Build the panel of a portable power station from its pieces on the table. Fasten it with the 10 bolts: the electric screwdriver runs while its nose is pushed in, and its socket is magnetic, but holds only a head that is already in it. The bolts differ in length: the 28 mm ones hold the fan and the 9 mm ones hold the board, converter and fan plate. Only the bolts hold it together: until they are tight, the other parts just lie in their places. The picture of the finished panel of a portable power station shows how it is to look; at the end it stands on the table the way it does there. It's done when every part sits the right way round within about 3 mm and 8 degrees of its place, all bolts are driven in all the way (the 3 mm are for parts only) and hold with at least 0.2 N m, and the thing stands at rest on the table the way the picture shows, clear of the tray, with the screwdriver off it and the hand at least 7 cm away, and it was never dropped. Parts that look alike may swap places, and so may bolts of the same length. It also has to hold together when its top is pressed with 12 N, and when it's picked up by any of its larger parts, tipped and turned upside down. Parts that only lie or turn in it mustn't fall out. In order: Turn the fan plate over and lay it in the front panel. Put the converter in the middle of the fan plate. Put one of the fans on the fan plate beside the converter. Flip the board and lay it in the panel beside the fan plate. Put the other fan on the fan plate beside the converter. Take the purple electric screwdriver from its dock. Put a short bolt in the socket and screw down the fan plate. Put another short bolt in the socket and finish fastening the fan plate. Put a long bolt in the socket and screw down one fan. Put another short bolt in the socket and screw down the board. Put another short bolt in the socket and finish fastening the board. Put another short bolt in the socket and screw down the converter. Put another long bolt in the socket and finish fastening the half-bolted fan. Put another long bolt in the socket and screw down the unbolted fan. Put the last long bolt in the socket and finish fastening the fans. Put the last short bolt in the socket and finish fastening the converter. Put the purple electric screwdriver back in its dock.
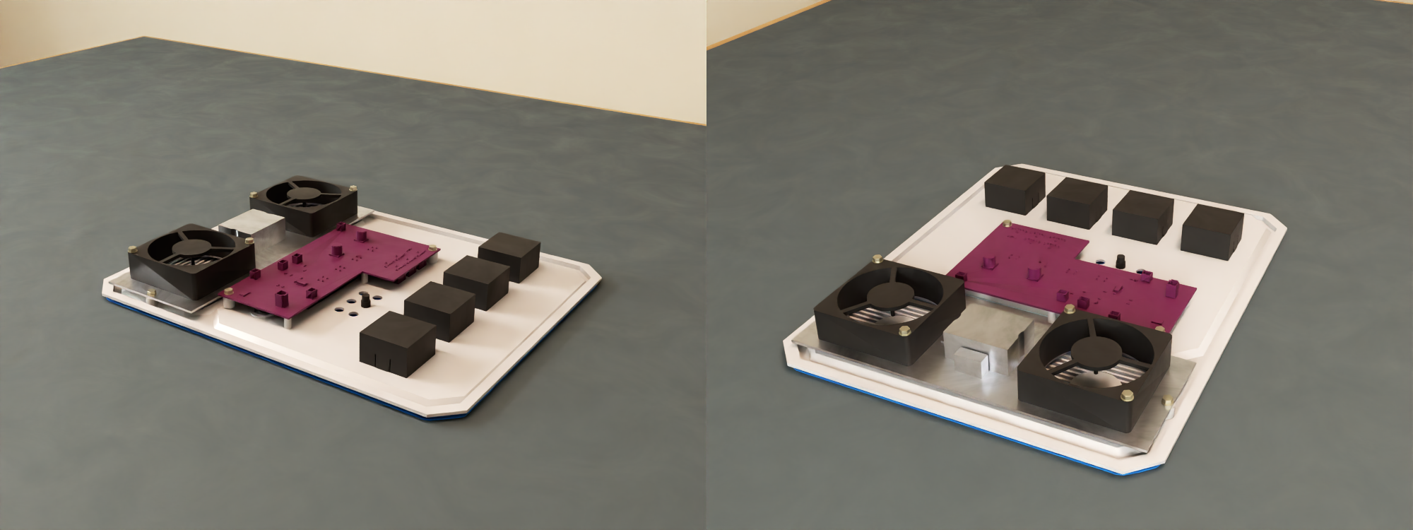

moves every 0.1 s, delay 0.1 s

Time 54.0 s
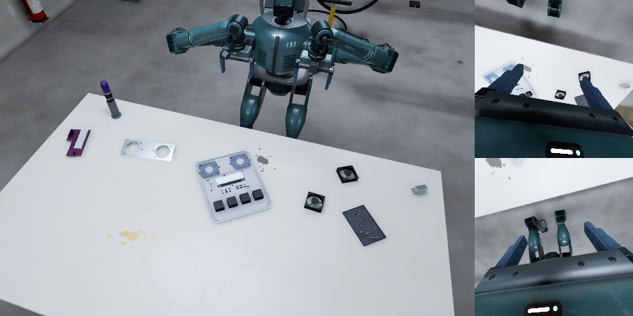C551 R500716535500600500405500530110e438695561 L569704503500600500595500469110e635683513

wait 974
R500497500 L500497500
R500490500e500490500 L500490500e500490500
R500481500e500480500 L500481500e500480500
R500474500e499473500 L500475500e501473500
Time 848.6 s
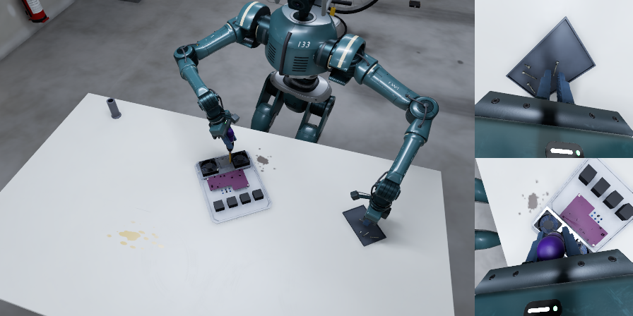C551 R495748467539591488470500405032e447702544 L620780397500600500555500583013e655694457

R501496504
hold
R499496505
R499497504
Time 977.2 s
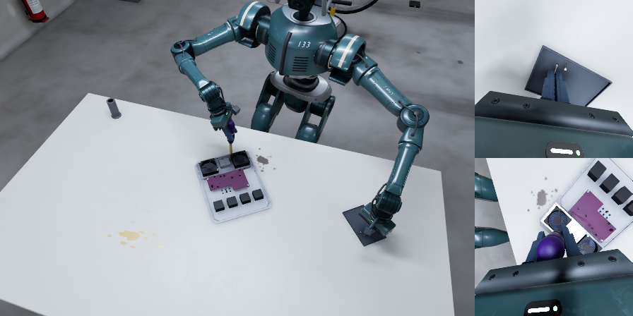C551 R496745475539591488470500405032e443700550 L620783386500600500444500583002e647697451

hold
hold
R500502504
hold
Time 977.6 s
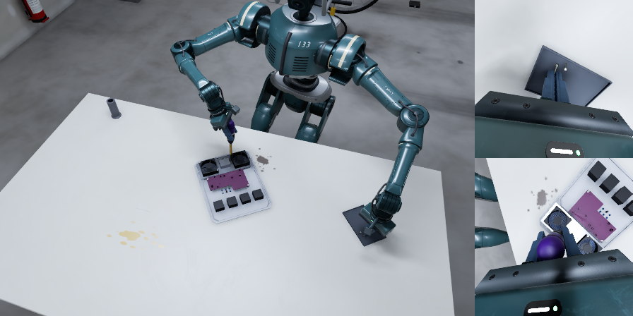C551 R496745475539591488470500405032e443700551 L620783386500600500444500583002e647697451

hold
hold
hold
hold
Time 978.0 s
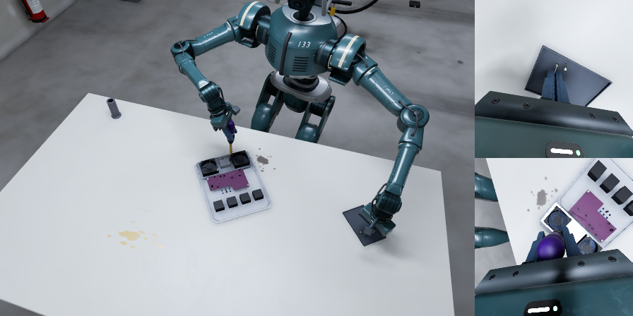C551 R496745475539591488470500405032e443700551 L620783386500600500444500583002e647697451

R500502504
hold
hold
R499502505
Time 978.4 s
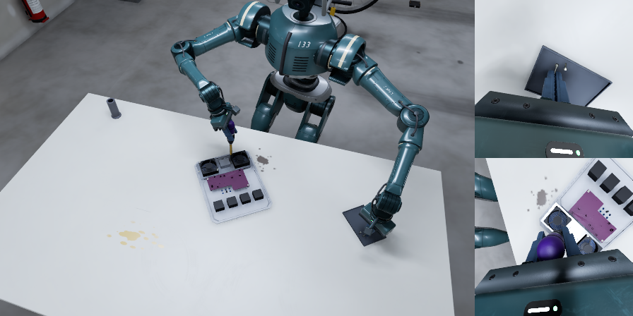C551 R496746475539591488470500405032e443700550 L620783386500600500444500583002e647697451

hold
hold
hold
hold
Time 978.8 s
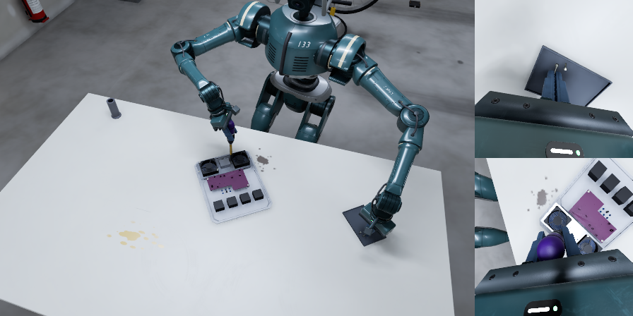C551 R496746475539591488471500404032e443701551 L620783386500600500444500583002e647697451

hold
hold
hold
hold
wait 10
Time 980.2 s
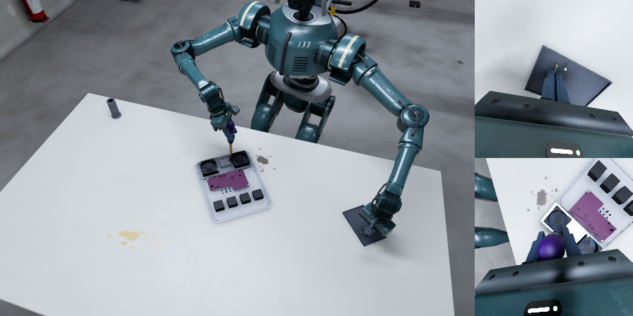C551 R496746475539591488470500405032e443701551 L620783386500600500444500583002e647697451

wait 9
R500501504 L499493503
R500498504 L499489503
R500493504 L497483505500502501500
R501485504498499499500 L491475510501504503500
R504479501498497498500 L482472517503508506500
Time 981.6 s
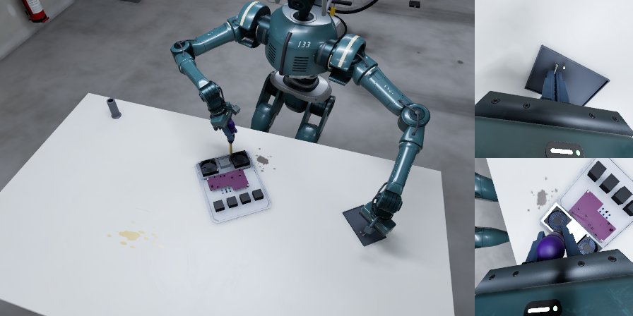C551 R496745475539591488470500405032e443700551 L619781387499600501446499584002e648697452

R510474496497493496500 L471473526505514510500
R515476493496489494500 L463476532506518513500
R519481491495486492500 L459477536505519515500
R521483488494484490500 L456478538505520517500
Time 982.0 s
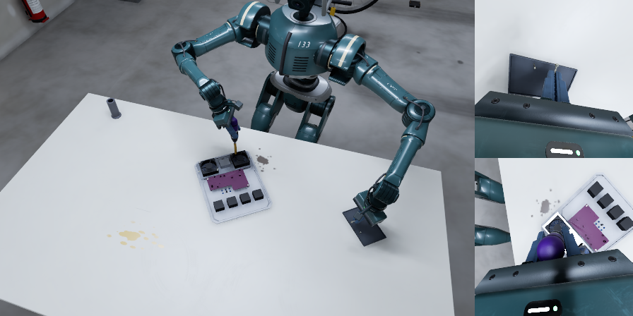C551 R500738472546588489481498402032e444699547 L607774397486598510465486593002e651694454

R521484487493483490500 L456478539504520518500
R521484488492484491500 L456479538504519518500
R522485488492485490500 L455478538503519519500
R522485488491486490500 L456478538501519519500
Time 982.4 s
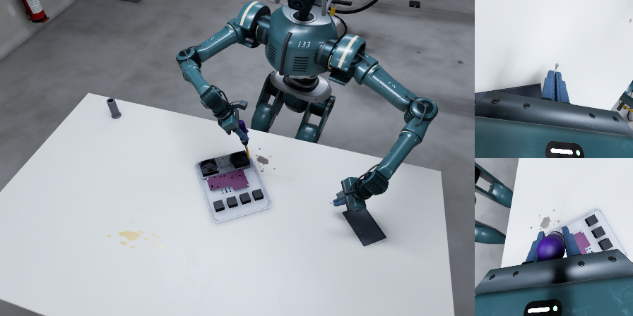C551 R510734465559580495504490401032e450702539 L588768411466591522497475597002e654694456

R522485488491486490500 L457477539500518520500
R521483488490486490500 L457477538499517521500
R522483489490486489500 L457478537499516522500
R521484488490487489500 L460481535499514519500e495499496
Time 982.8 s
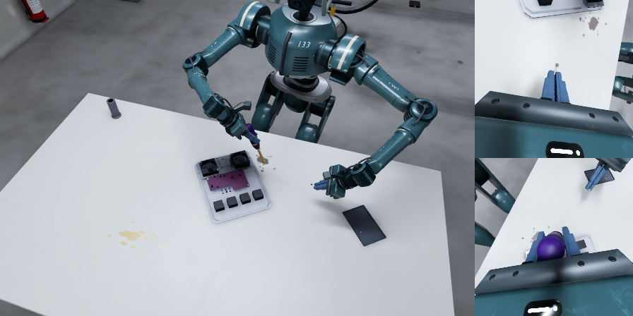C551 R519731458571570499522476405032e457704531 L571761426448578534529479593002e654695456

R521485488490487489500 L465487530498510515500
R521485488489488489500 L473493523498507510500
R521487488489489489500 L483498515499504505500
R519490490491492491500 L491498509
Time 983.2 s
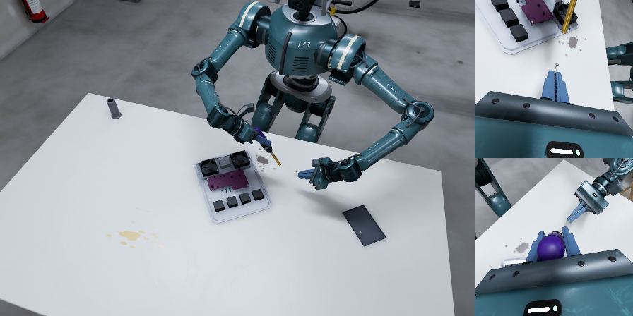C551 R528727451581558504534459415032e467706523 L558759436439568541545487588002e652697454

R517497494494495494500
R513501497496497497500 L499495504
R507501500
R503498502
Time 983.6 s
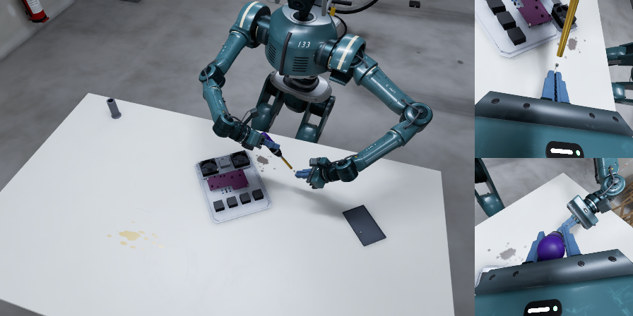C551 R535729447585553506536451421032e474707518 L556760437439568541545487588002e651698454

hold
hold
hold
hold
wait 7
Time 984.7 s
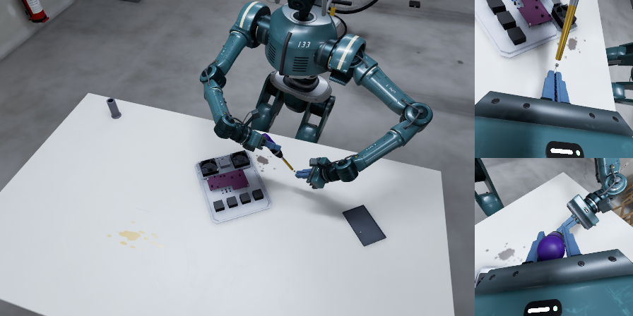C551 R535729447585553506536451421032e475708518 L556760437439568541545487588002e651697454

hold
hold
L499494503
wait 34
R500495504
R502496503
R504497502500500500500
R503497503
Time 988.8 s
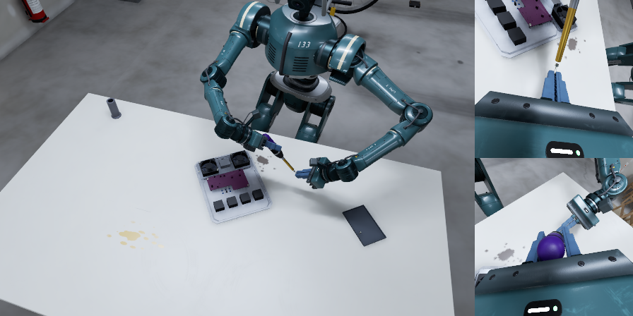C551 R536729446585553506536451421032e475708518 L556760437439568541545487588002e651697454

hold
R499496504
R498496504
hold
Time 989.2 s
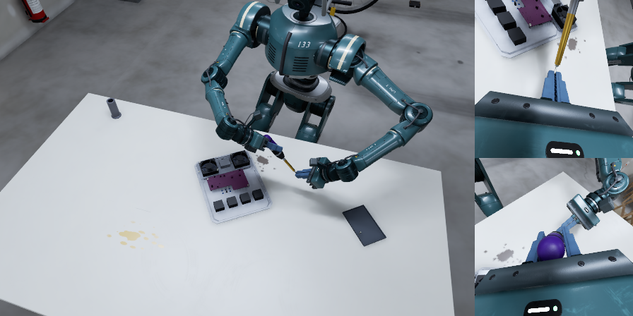C551 R537730446585553506536451421032e476708517 L556760437439568541545487588002e651697454

R499494503
R500494503
R501493504
R501494505
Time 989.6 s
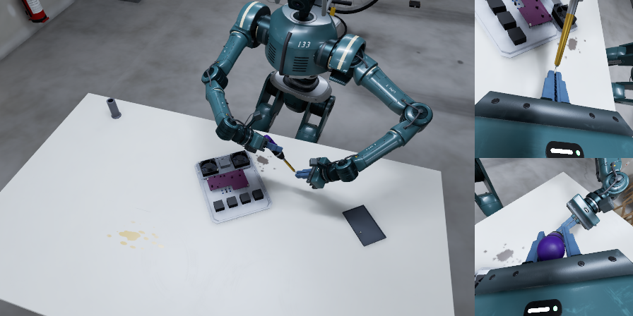C551 R537730446585553507537452421032e477707517 L556760437439568541545487588002e651697454

R500494506
R499495506
R499496505500501499500
R499496503504506498500
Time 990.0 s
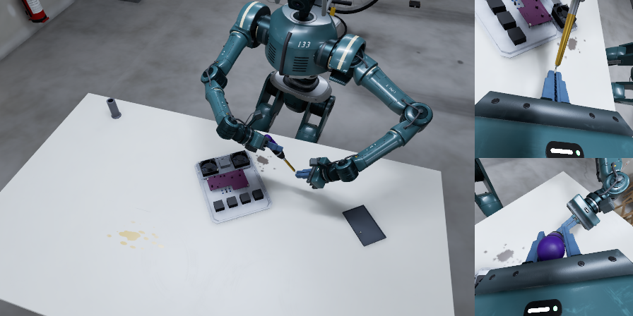C551 R537730446584553506536451421032e476708517 L556760437439568541545487588002e651697454

R500495502510512496500
R500493501516520494500
R500493501520526493500
R499493501522529493500
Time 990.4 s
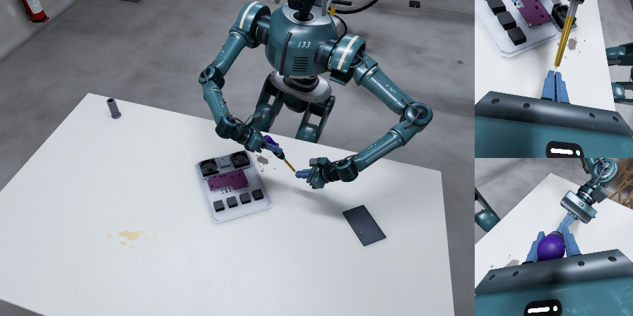C551 R538730445588548496515465408032e473710520 L556760437439568541545487588001e651697454

R499493500523529493500
R498494500523529493500
R498494500523529493500
R497495501521528493500
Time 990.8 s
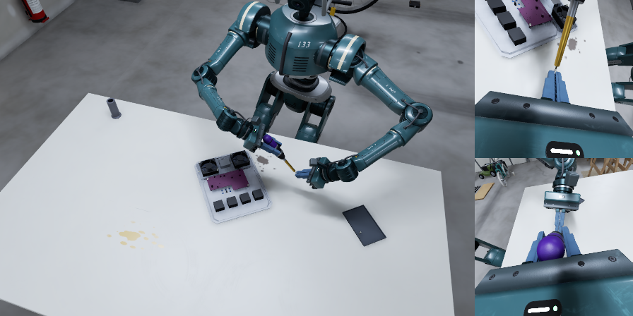C551 R538729444586544474473498404032e465714527 L556760437439568541545487588001e651697454

R497495501517522494500
R497495503506508498500
R499494504497497501500
R499494505
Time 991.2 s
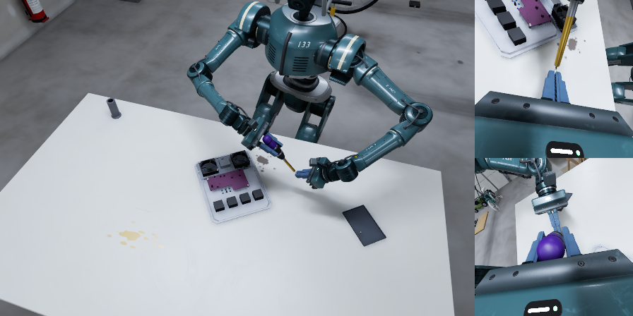C551 R538729443582545464453516413032e461713531 L556760437439568541545487588001e651697454

hold
hold
hold
hold
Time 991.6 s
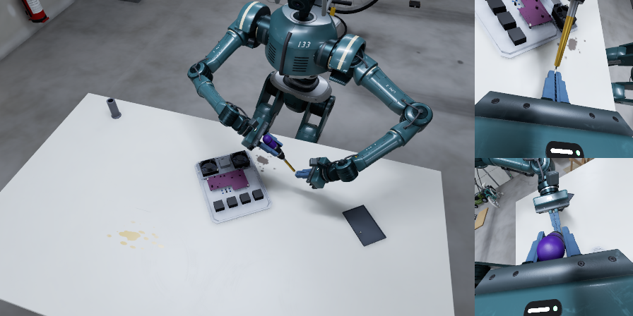C551 R538729443582545465455514412032e461713531 L556760437439568541545487588001e651697454

hold
hold
hold
hold
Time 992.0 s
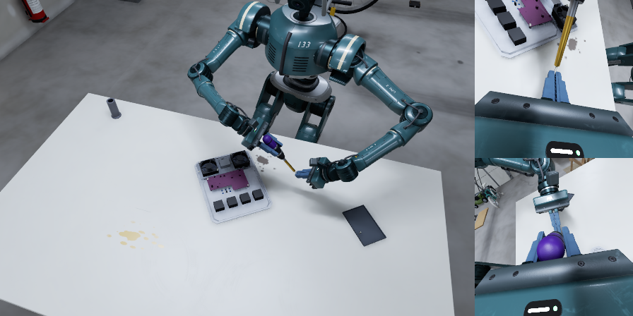C551 R538729443582545465455514412032e461713531 L556760437439568541545487588001e651697454

hold
hold
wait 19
R499495504499500501500
hold
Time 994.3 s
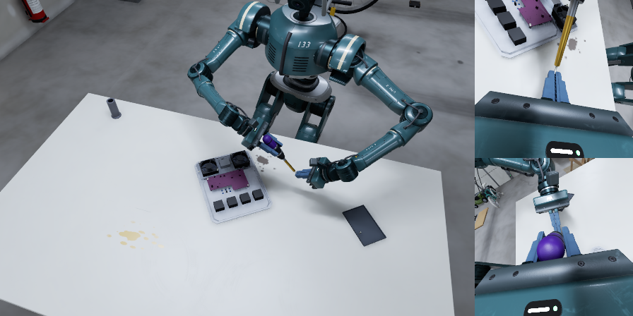C551 R538729443582545465455514412032e461713531 L556760437439568541545487588001e651697454

hold
R498495505499500500500
hold
hold
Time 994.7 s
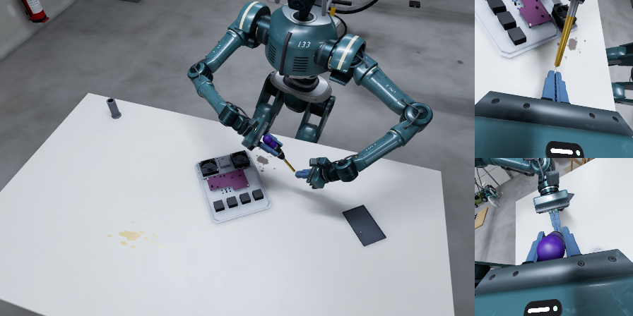C551 R538729443582545465455514412032e461713531 L556760437439568541545487588001e651697454

hold
hold
hold
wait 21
L500495504499500500515
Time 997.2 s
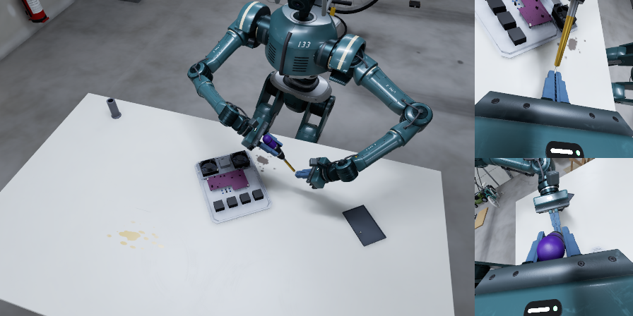C551 R538729443582545465455514412032e461713531 L556760437439568541545487588001e651697454

hold
R499494504
hold
hold
hold
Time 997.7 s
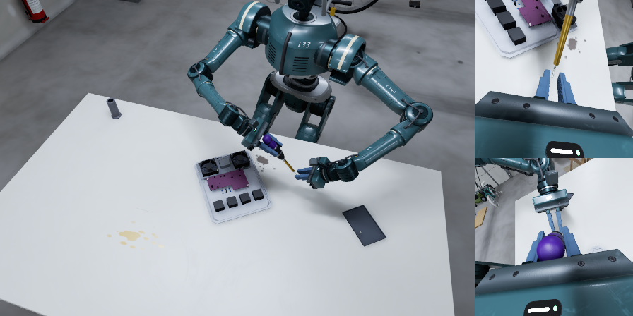C551 R537730443582545465455513412032e461713531 L556760437439568541545487588016e651697454

hold
L500494503
L502492501
R497492505 L507488497500499499500
R494489507 L514485492500497497500
R489487510500499503500 L523489484501493491500
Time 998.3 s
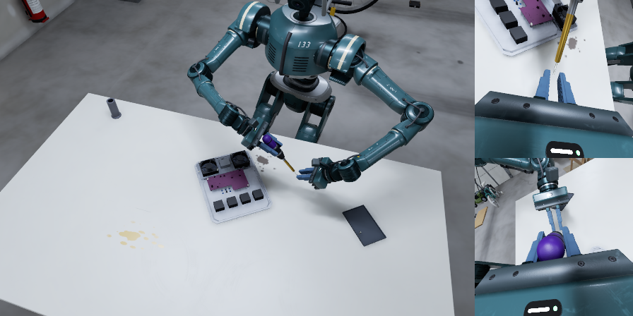C551 R537729443582545465455513412032e461713531 L559758435439568541544486589016e652697454

R486488514500498507500 L531495478502488485500
R482492518501497512500 L537501471503483479500
R481497522502496516500 L541506468503479476500
R481500524502496518500 L543508466502477475500
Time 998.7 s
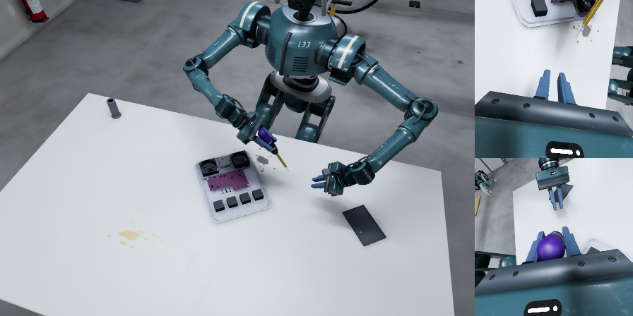C551 R531727448577556469456510411032e457708533 L572759424449580533522475594016e654694456

R482500525503495518500 L543508466501476475500
R480500525503495518500 L543507465499474476500
R480499525503494518500 L543508465497473477500
R480499525503494518500 L543508465495473478500
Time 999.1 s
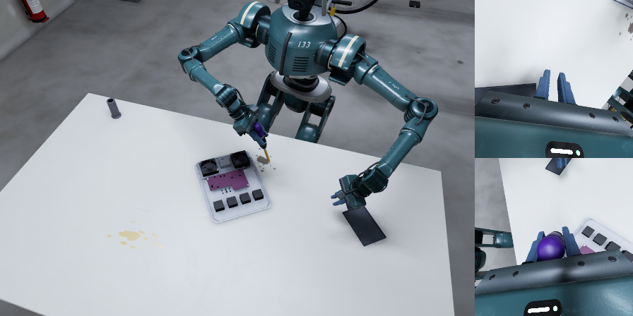C551 R524729456561576477461503408032e453698534 L591765408470593520478473594016e653693455

R481499524504494518500 L542507466494473479500e492496494
R483502522504495515500e499486500 L540508468492474481500
R486504518503496512500 L536509471492476484500
R491506514501497507500 L525512481493483489500
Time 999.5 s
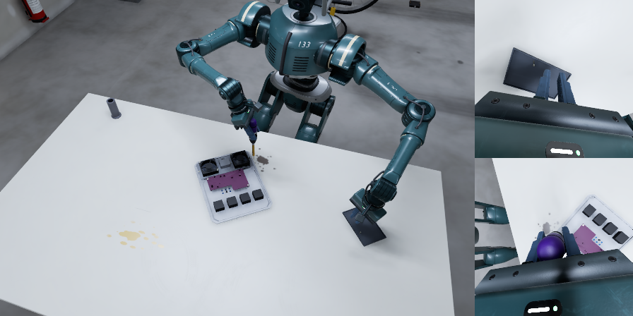C551 R516732464543589486468501405032e451690535 L608771393492600506440491579016e651693453

R496507509 L514516491495490493500
R498504506 L505513499
R498500505 L501507502498499498500
L499500503
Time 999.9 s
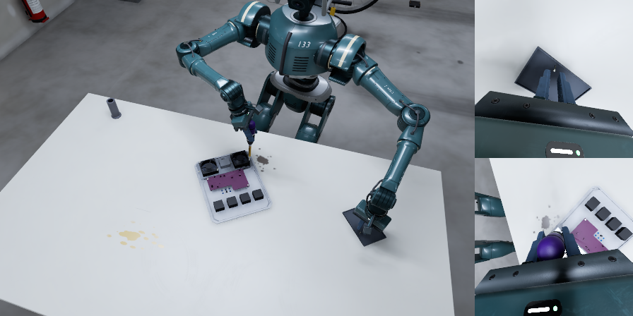C551 R515736466539591488470500405032e451691535 L615779388500600501429500571016e647696451

L498495504499500500500
hold
hold
L499492503
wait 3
